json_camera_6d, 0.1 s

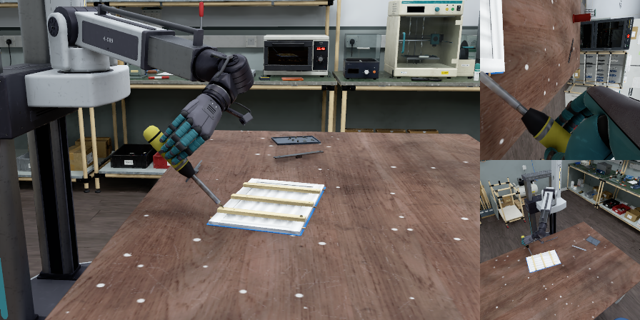R -134 -12 1092, -72 68 15, 8 29 -95, 28, tips 15 27 121, 21 71 123, 3 70 123, -13 70 120, -28 67 108. Base. Camera 1165, 0 -97 -26
{"arm": {"position": [-0.134, -0.012, 1.092], "rotation": [0.689, 0.676, 0.262, 0.076, 0.292, -0.954], "gripper": 0.028, "thumb": [0.015, 0.027, 0.121], "index": [0.021, 0.071, 0.123], "middle": [0.003, 0.070, 0.123], "ring": [-0.013, 0.070, 0.120], "little": [-0.028, 0.067, 0.108]}, "base": [0.000, 0.000, 0.000]}

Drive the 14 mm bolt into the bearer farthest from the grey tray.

{"arm": {"position": [-0.133, -0.012, 1.091], "rotation": [0.689, 0.676, 0.262, 0.076, 0.292, -0.953], "gripper": 0.013, "thumb": [0.013, 0.049, 0.112], "index": [0.021, 0.064, 0.122], "middle": [0.004, 0.056, 0.119], "ring": [-0.013, 0.067, 0.119], "little": [-0.028, 0.067, 0.108]}, "base": [0.000, 0.000, 0.000]}
